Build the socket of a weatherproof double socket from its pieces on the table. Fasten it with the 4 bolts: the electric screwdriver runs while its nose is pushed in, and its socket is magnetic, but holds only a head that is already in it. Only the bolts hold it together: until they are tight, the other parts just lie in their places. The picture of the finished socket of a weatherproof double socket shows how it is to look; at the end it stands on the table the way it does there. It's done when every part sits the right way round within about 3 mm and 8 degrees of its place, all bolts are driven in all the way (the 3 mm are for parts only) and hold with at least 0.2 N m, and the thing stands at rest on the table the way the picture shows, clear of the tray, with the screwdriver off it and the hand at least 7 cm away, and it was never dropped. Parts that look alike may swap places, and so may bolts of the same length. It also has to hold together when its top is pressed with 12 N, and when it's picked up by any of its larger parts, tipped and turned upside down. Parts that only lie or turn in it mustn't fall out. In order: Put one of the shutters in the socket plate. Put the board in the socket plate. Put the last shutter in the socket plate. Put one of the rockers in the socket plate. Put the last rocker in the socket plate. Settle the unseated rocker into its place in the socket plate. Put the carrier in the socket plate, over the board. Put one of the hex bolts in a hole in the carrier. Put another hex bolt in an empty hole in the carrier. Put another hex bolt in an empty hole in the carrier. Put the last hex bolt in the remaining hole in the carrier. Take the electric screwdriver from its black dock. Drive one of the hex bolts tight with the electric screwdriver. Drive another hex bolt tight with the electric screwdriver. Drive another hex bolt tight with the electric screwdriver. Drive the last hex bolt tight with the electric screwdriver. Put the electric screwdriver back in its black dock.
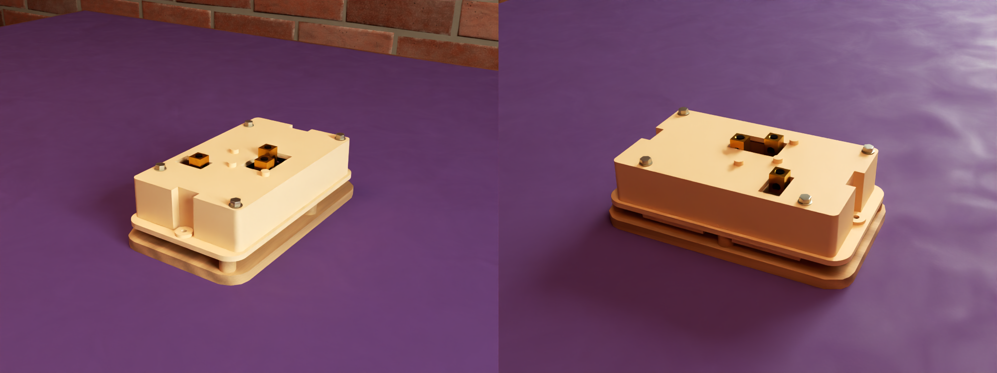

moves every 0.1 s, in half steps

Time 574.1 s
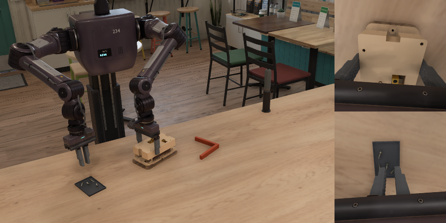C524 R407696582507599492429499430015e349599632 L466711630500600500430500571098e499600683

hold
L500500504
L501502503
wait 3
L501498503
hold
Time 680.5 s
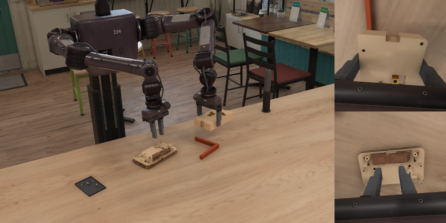C524 R477695631507599492429499430030e402605639 L535697661501600501430500571098e539593726

hold
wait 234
R496498503500500500484
R492498498500508500500e502492501 L493496501
R483500493499520497500e496486498 L488496498e498504490
R473498488499534497500 L482496495
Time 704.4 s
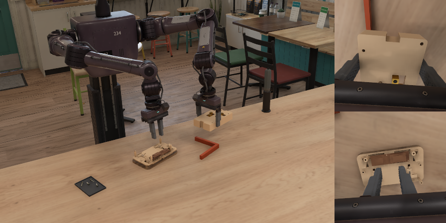C524 R476696631506599492424499435025e401603638 L534697661501600501430500571098e539593726

R462498482500548496500 L476496490
R454504480500558496500 L468500488
R453502477498564495500 L461496484
R453502477499564493500 L455498483
R451502476499564493500 L453498482
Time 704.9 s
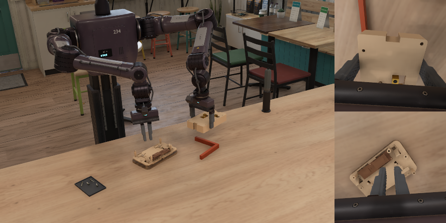C524 R465696624506599488401504484014e390606634 L525697656501600501430500571098e537593721

R453502477499564493500e464508490 L451498481
R453502477499564493500e468492492 L451498481
R453500477499564493500 L451498481
R453500477498564490500e463502494 L451498481
R452502479498562490500 L453498482
